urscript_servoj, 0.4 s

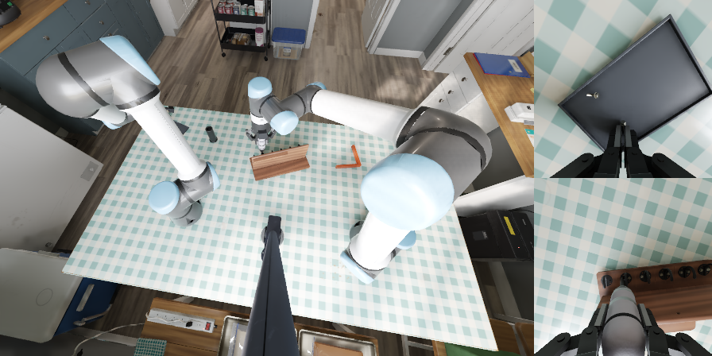R joints 46 20 93 113 91 29, 393 107 174, 2 1 -100, 29 -96 0, 35. L joints -45 22 116 138 93 80, 515 704 29, -3 4 -100, -82 -57 0, 2. Camera -100 9 842, 42 6 -91, 15 -99 0
servoj([0.7965, 0.3469, 1.6175, 1.9785, 1.5887, 0.4985]) # right
rq_move(149) # right
servoj([-0.7873, 0.3770, 2.0294, 2.4152, 1.6213, 1.3902]) # left
rq_move(249) # left

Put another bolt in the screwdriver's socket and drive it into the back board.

servoj([0.7972, 0.3500, 1.6208, 1.9828, 1.5916, 0.5002]) # right
rq_move(176) # right
servoj([-0.7869, 0.3788, 2.0298, 2.4171, 1.6223, 1.3903]) # left
rq_move(255) # left
